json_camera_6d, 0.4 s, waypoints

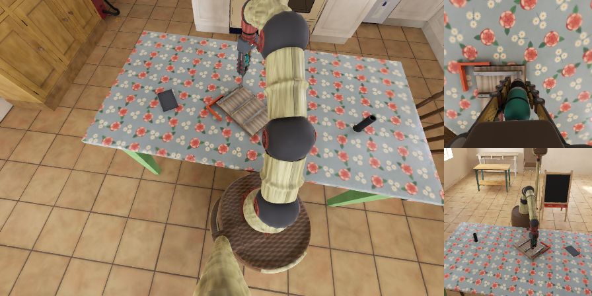R 120 -436 946, 0 41 91, 72 -63 28, 34. Base. Camera 1623, 0 -40 -92
{"arm": {"position": [0.120, -0.436, 0.946], "rotation": [-0.690, -0.663, 0.291, 0.724, -0.629, 0.282], "gripper": 0.034}, "base": [0.000, 0.000, 0.000]}

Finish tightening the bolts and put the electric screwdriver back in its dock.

{"arm": {"position": [0.120, -0.437, 0.946], "rotation": [-0.690, -0.663, 0.291, 0.724, -0.630, 0.281], "gripper": 0.000}, "base": [0.000, 0.000, 0.000]}
